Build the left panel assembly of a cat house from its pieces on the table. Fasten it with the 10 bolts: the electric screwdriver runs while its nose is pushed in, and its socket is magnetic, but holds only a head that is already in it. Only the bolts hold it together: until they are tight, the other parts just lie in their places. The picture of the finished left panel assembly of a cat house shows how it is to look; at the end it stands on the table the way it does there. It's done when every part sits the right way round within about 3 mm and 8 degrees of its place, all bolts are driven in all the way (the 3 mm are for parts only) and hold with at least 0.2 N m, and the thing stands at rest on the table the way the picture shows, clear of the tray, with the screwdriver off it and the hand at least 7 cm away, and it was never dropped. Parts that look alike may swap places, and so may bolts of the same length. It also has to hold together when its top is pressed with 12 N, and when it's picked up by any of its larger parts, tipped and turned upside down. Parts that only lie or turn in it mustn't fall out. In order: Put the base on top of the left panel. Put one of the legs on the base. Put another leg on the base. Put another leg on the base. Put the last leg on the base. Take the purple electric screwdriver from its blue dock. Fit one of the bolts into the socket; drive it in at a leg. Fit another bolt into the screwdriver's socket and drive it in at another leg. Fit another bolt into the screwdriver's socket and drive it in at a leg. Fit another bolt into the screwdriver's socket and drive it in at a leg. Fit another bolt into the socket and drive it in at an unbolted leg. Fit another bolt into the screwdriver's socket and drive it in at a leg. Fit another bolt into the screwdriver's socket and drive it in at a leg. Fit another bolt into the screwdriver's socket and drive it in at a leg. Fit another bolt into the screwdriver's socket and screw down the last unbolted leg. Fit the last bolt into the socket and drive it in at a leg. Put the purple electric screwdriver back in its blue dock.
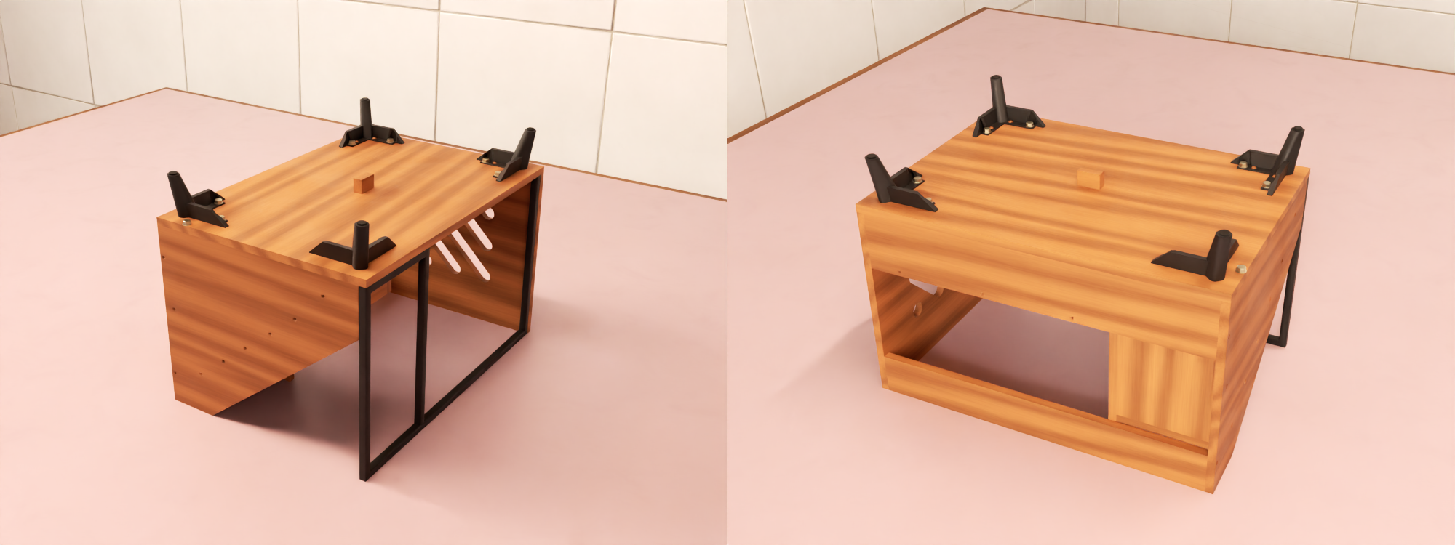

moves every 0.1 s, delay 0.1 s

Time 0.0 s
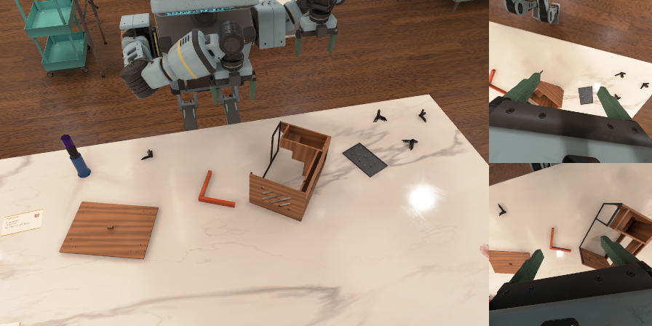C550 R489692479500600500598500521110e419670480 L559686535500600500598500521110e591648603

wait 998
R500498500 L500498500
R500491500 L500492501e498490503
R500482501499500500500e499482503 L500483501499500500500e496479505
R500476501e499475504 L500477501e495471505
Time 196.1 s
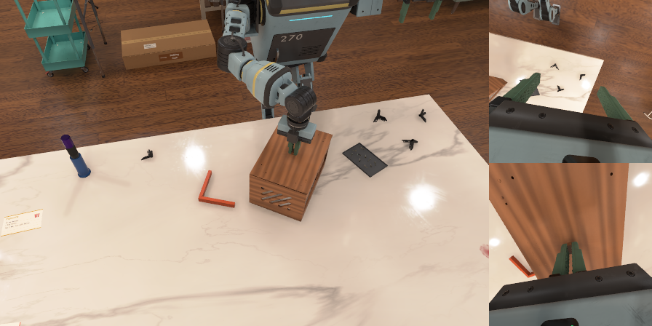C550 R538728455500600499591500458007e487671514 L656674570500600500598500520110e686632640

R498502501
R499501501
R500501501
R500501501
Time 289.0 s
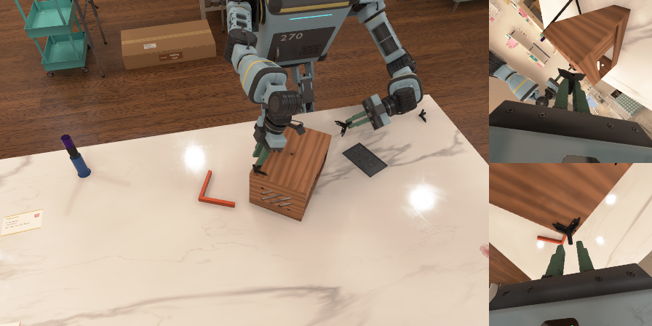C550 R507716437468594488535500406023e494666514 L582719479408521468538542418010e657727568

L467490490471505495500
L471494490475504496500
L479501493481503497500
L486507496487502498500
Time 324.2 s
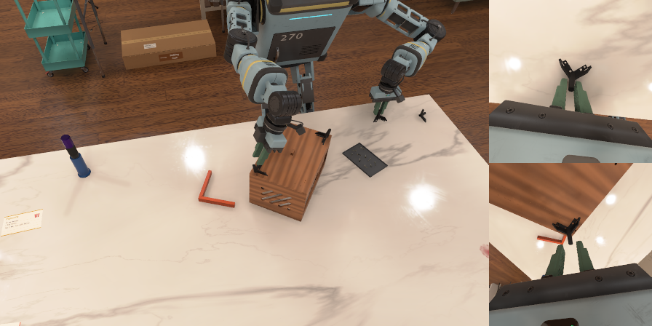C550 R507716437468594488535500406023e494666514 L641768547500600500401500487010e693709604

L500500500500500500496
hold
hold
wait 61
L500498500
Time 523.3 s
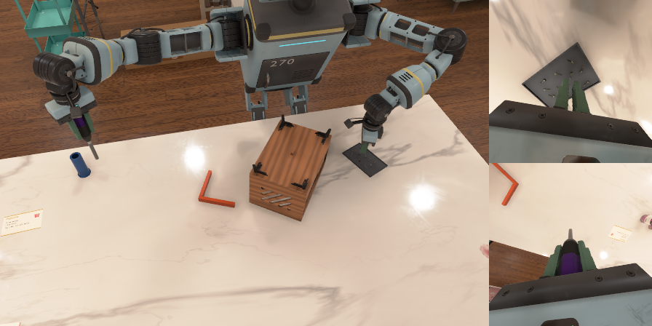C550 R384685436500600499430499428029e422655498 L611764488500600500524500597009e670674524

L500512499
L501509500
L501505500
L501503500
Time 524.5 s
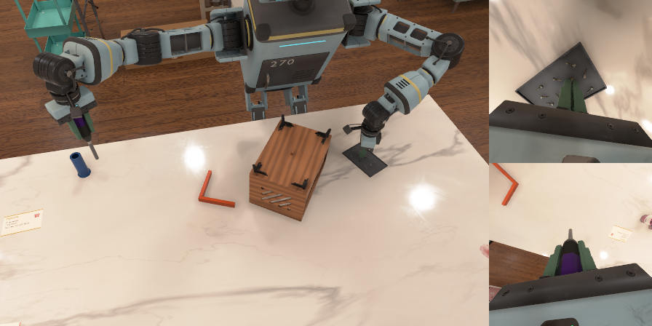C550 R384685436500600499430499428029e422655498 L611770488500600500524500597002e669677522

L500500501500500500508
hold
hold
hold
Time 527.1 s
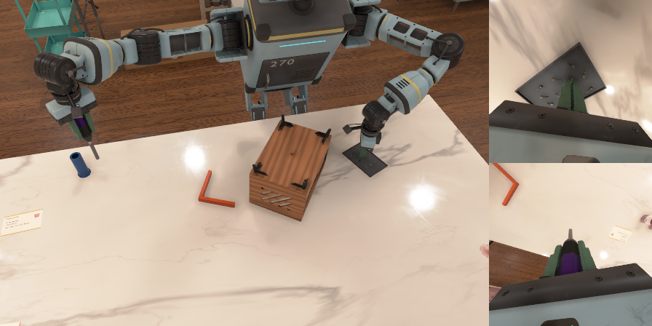C550 R385685436500600500430499429029e420656500 L611769488500600500524500597002e669676523

R527498508 L497489500500500502500
R536498511 L494484500500499506500
R545499513 L487478502501498514500
R551499515e487508519 L477472504503498523500e516498522
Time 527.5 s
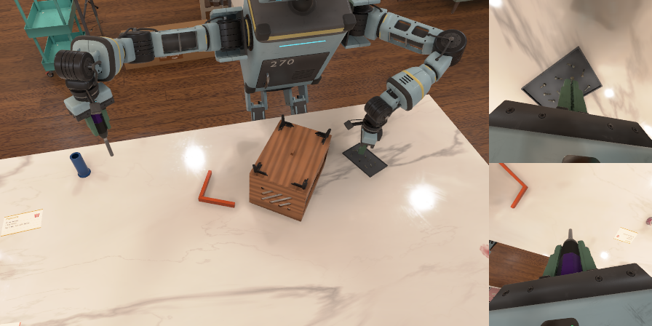C550 R400685440499600499430499428029e411662510 L608762488490599501523502597002e672675527

R553499517 L467468506504497532500
R553499518e493503513 L460463506505496539500
R551501518 L458460507506495543500
R551499516 L458455507506495545500
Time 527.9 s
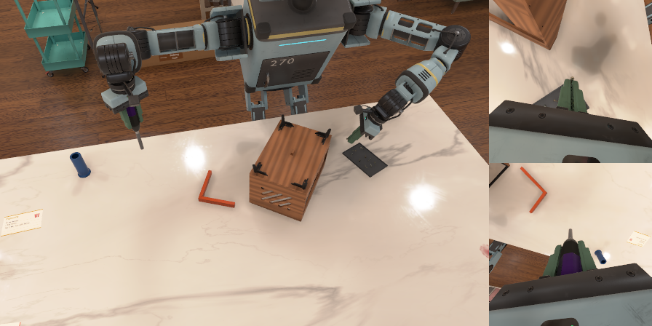C550 R422685448499600499430499428029e408664516 L592747491440580505515505599002e679680538

R552498514 L459455507507496546500
R554497512e504493495 L462457506507497544500
R553497513 L468461504507497539500
R552497515 L477468502506498532500
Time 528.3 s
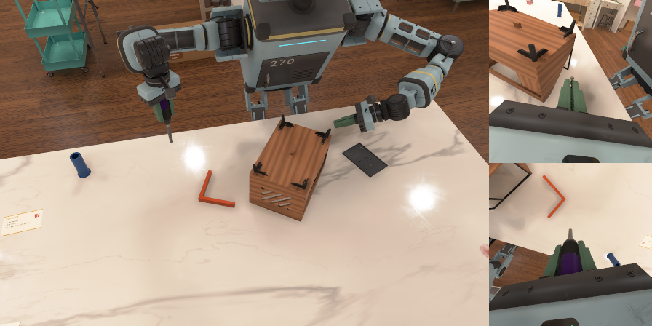C550 R444685454499600499430499428029e409662514 L576729493405530507508502600002e680695544

R553498516 L484477502504499523500
R553499517 L491487502502499514500
R552498517e512485486 L496495501501500506500
R552498517
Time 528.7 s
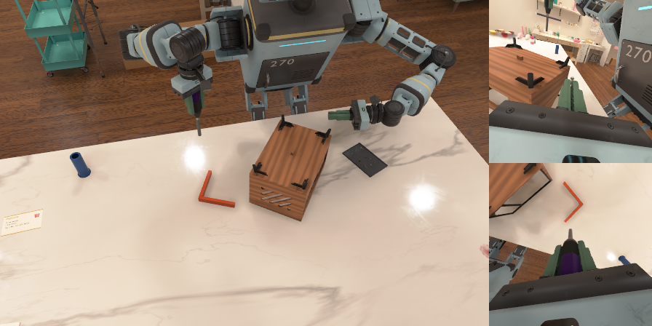C550 R464684461500600499430499428029e412660511 L572722494400508506506500600002e679702546

R551498514
R552499513
R552499514e524480479
R552498516 Le499503502
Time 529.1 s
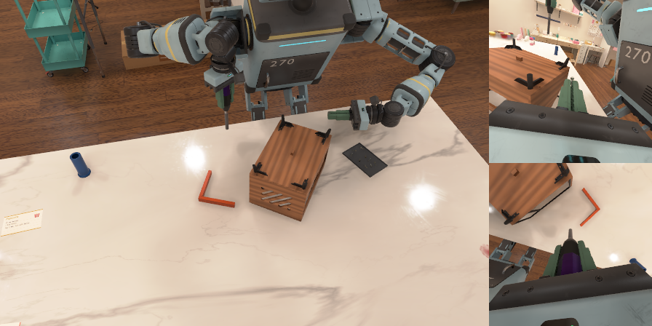C550 R489684468500600499430499428029e422650500 L571722494400507506506500600002e678703545

R551497517
R552498517
R553498516
R554498515e542479481
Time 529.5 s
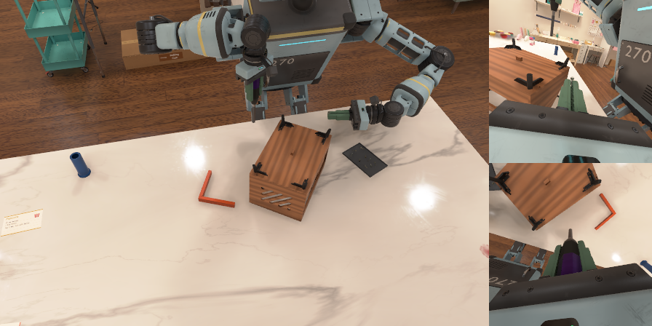C550 R510684476499600499430499428029e436642491 L571722494400507506506500600002e678704546

R554498516
R553497517
R552497516e547483489
R552498515
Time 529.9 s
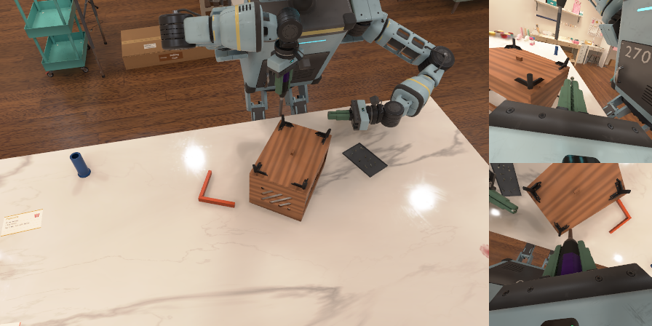C550 R533683483500600500430499428029e456634485 L571722494400507506506500600002e678704546

R552499515
R552499516e551488496
R552500516
R551499515
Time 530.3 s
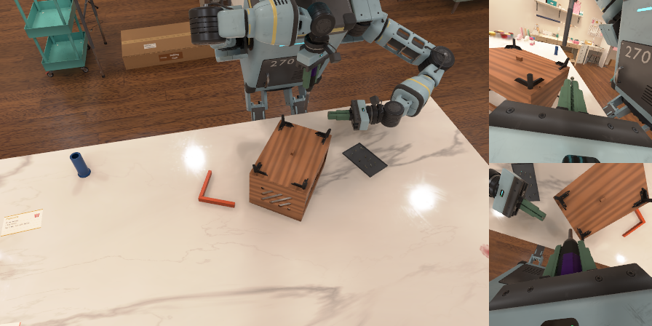C550 R555683490500600500430499428029e479629483 L571722494400507506506500600002e678703546

R545500511
R536499507
R525499504
R515499502
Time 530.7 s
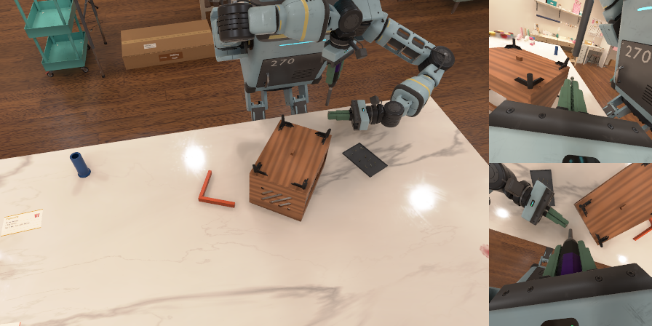C550 R571683494500600500430499428029e494628485 L572722494400507506506500600002e678704546

R506499501
hold
hold
hold
hold
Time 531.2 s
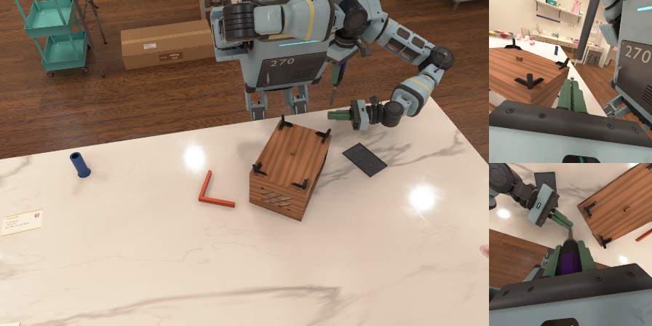C550 R572683494500600500430500428029e496629485 L571722494400507506506500600002e678703546

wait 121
R500500500
R500503499
R499506499e499500500
R499511500
R499513501
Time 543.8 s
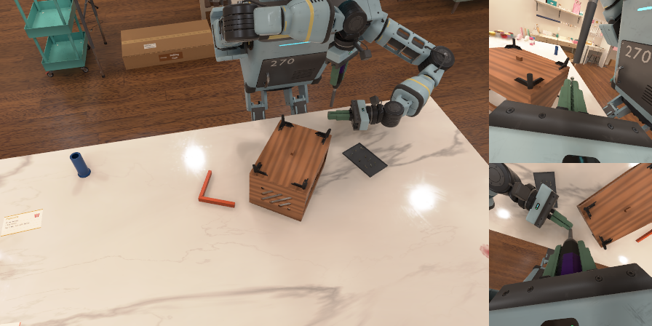C550 R572685494500600500430500428029e496629485 L571722494400507506506500600002e678704546

R499514501
R500512500
R500509500
R500507501
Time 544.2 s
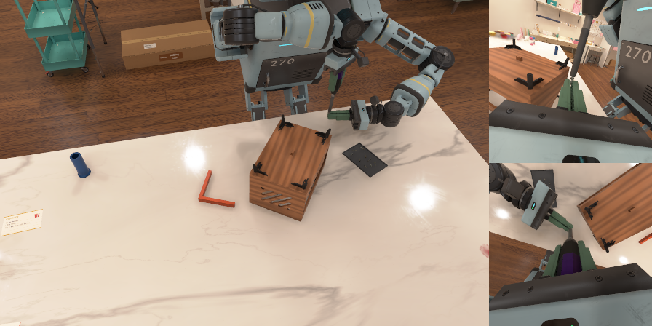C550 R572691494500600500430500428029e496631483 L571722494400507506506500600002e678704546

R500507501
R500507501
R500506501 L499498500500500501508
R500505501
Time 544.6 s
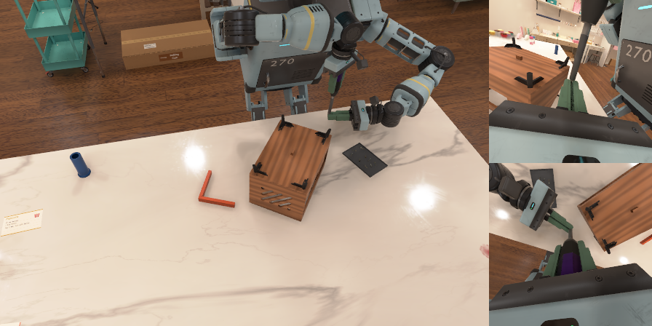C550 R572693494500600499430499429029e496632483 L572723494401508506506500600003e678704546

hold
L500497500
hold
hold
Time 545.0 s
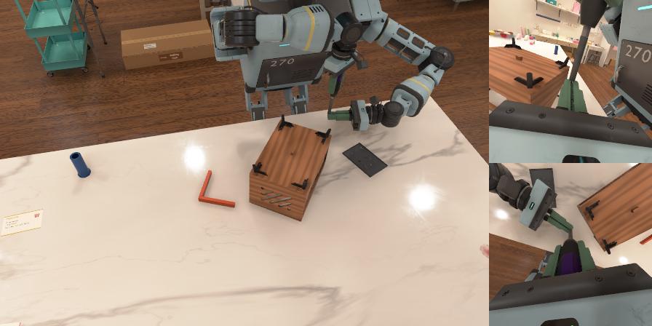C550 R572694494500600499430499428029e496632483 L572722494401508507507500600003e678704546

hold
hold
R500500500
R500499500
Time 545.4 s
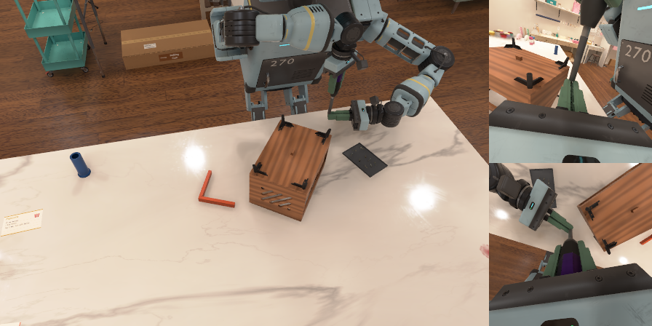C550 R572694494500600499430499428029e496632483 L572722494401508507507500600003e678704546

R500499500
R500499500
hold
hold
hold
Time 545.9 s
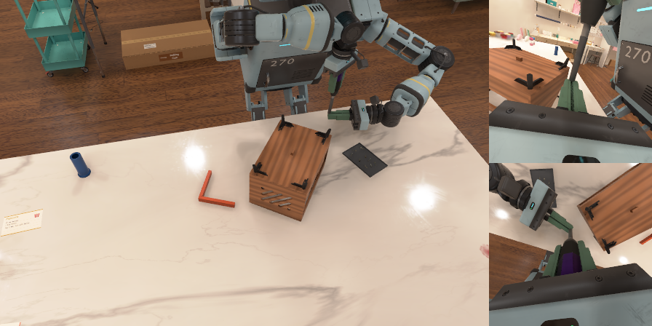C550 R572693494500600499430499428029e496632483 L572722494400507506506500600002e678704546

hold
hold
hold
hold
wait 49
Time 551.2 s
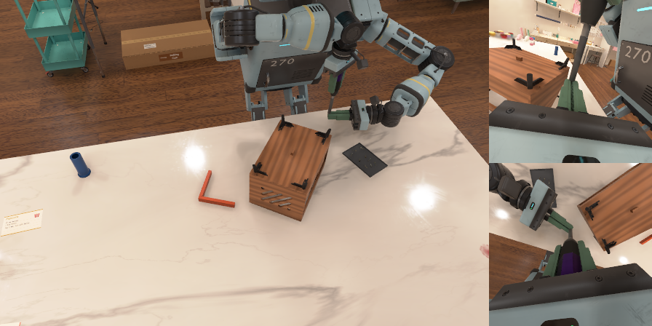C550 R572693494500600499430500428029e496632483 L572722494400507506506500600002e678704546

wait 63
L500500500500500500514
L500500500500500500507
hold
hold
R500498500 L501500500
R500496501 L504500500
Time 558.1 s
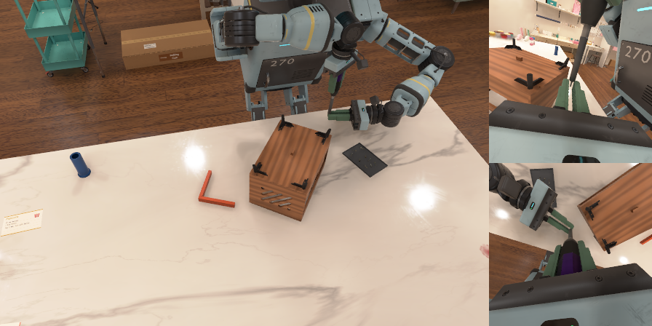C550 R572693494500600500430500428029e496632483 L572722494400507506506500600008e678704546

R499494500 L508500500499500500500e502503506
R495493496 L512501500495501499500e502505509
R490493491 L515503500488502497500e502507511
R482493484 L516506499480503495500e501510512
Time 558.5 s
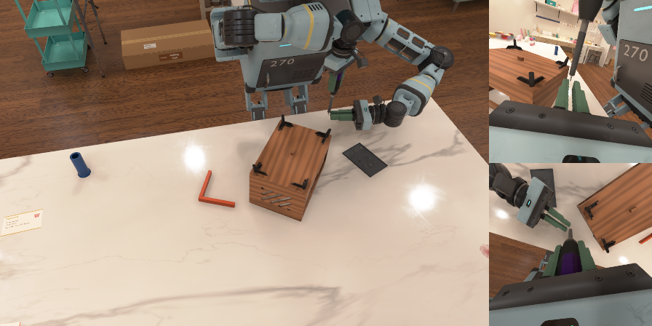C550 R571691493500600499430500428029e494631483 L576722494401509507507505600008e679705550

R475496477 L514509499472504494500
R468498470e467504495 L511510499465506492500
R465500466 L508512498461509491500
R463500463 L508513499460511491500
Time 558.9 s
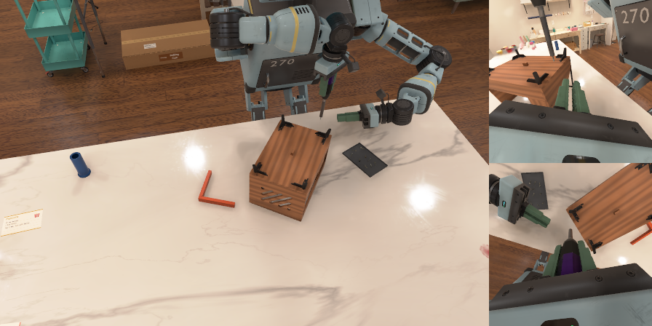C550 R561690484500600500430500428029e484633481 L581725494402520507515540590008e679707552

R463501464 L509513500461512491500
R464500464 L510511500461514490500
R463500464e470508501 L510511499462516490500
R462499463 L510512499463518491500
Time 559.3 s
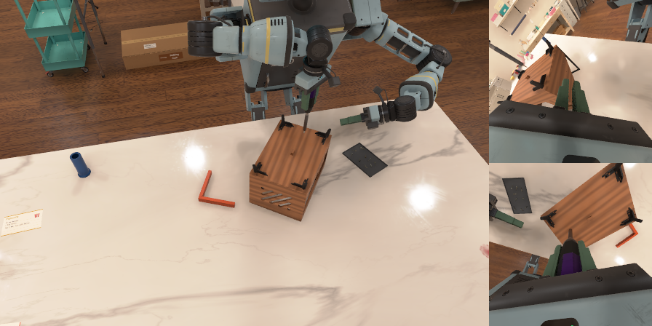C550 R544690466500600500430500428029e466638479 L585731493409540507540582541008e679706553

R461500463 L510512499463519491500
R462501463 L510513499464521490500
R462501464 L511513498465523490500e501497496
R463499466e482507504 L511512497467524490500
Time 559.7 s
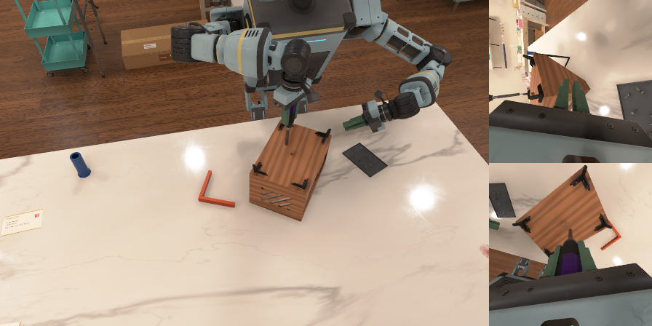C550 R527690450500600500430500428029e455643480 L590737493418557506555581480008e679706552

R464500468 L511511498468525490500
R468502470 L511511498469527490500
R472508474 L511512498470529490500
R480509482 L511511498471530490500
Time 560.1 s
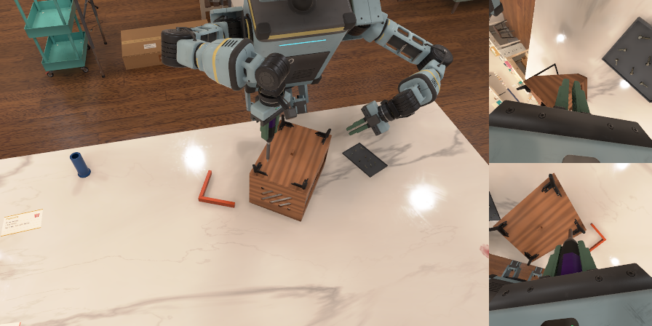C550 R514691438500600500430500428029e450646481 L594741492428570506549556433008e679706551

R487509489 L511511499473531490500
R494507496 L511510500475532490500
R498506500 L512510499476534490500
L512511498478535489500e499496493
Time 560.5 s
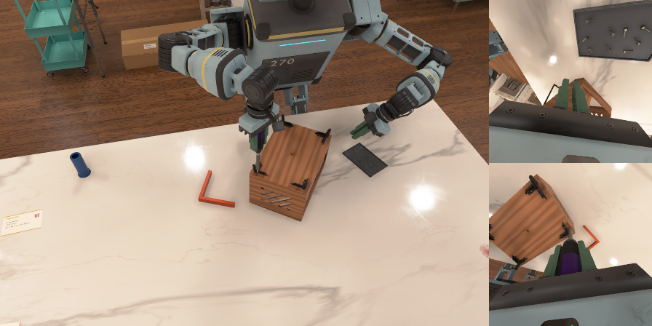C550 R507696432500600500430500428029e448649481 L599747491444583505508511401008e678706548

L512512498479535489500
L512510498481536489500
L513509499483537489500
L512510499484538489500
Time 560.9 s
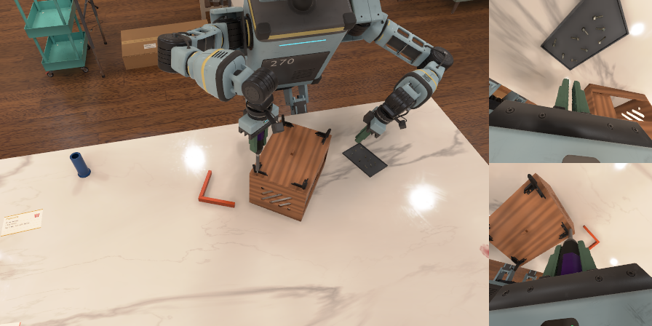C550 R507696432500600499430500428029e448649481 L604751490459591504462487408008e678705546

L511511500486539489500
L511510499488540489500
L511509499490540489500
L511510499492540489500e497495490
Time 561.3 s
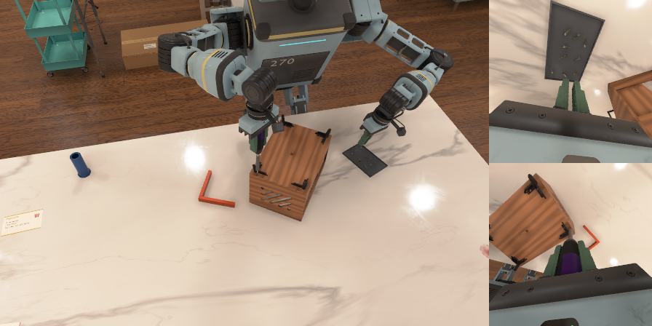C550 R507696432500600499430500428029e448649481 L609755490477597503416481449008e676705543

L510509499493538489500
L510506498495534490500
L509504498497528492500
L506503498498520494500
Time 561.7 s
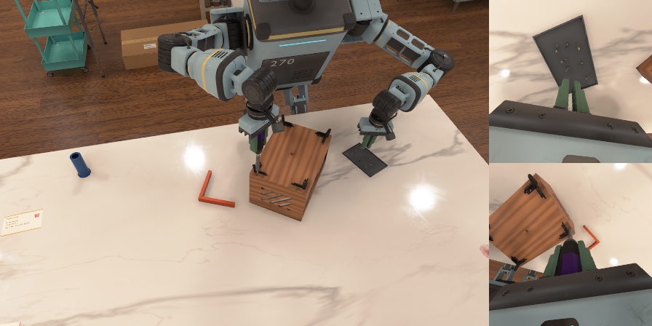C550 R507696432500600499430500428029e448649481 L614759489495600501400495509008e675703539

L503503499499512496500
L501501499499505498500
hold
hold
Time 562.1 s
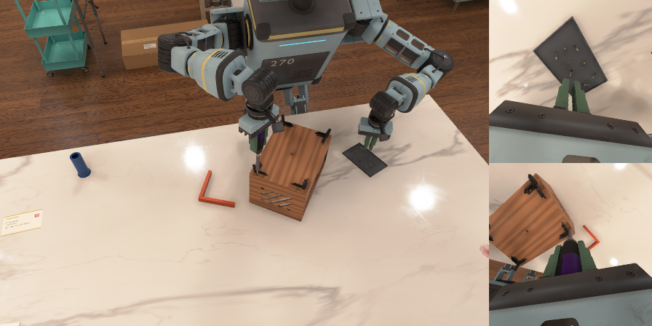C550 R507696432500600499430500428029e448649481 L615760489500600500403500524008e674703538

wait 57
R500500500
R499502501
R499505502
R499507502
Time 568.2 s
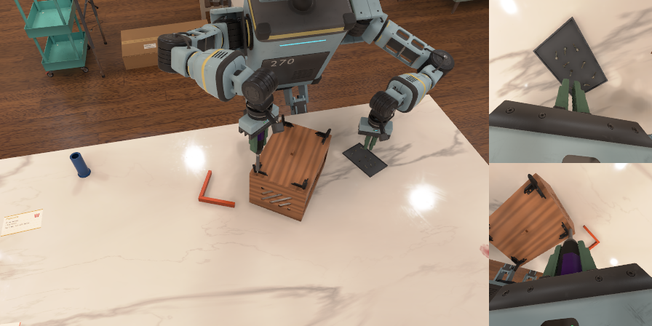C550 R507697432500600499430500428029e447649481 L615760489500600500403500524008e675703538

R499507501
R500506500e500499501
R500504500
R500502501
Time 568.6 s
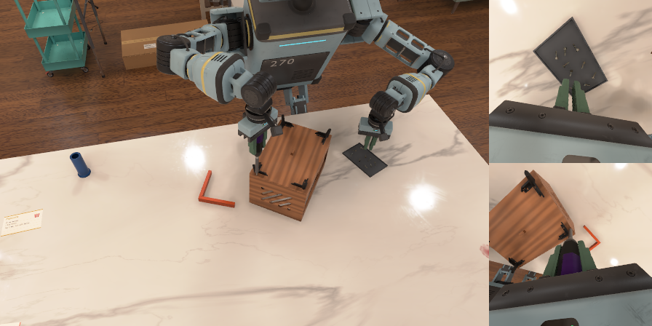C550 R507700433500600499430500429029e447650481 L615760489500600500403500524008e675703538

hold
hold
hold
hold
